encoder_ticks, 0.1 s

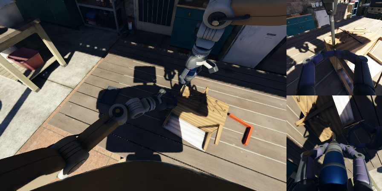R joints 111 14 -123 77 -66 25 33, 470 -206 275, 1 1 -100, -50 87 0, 22, tips 0 -21 145, 0 19 146. L joints 21 -6 -44 72 -20 -17 100, 438 -160 181, 47 -82 -33, -87 -50 0, 0, tips 0 7 130, 0 -6 130. Torso joints 593. Base. Head 0 55. Camera 90 -1 691, 57 0 -82, 0 -100 0
3311,2211,649,2926,1296,2331,2420,22,0,-21,145,0,19,146,2292,1976,1553,2863,1817,1857,3188,0,0,7,130,0,-6,130,593,0,0,2048,2048,2673

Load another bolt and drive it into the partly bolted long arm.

3342,2209,656,2927,1273,2356,2414,8,0,0,137,0,-12,130,2283,1973,1545,2844,1841,1923,3173,0,0,4,127,0,-2,128,593,0,0,2048,2048,2673
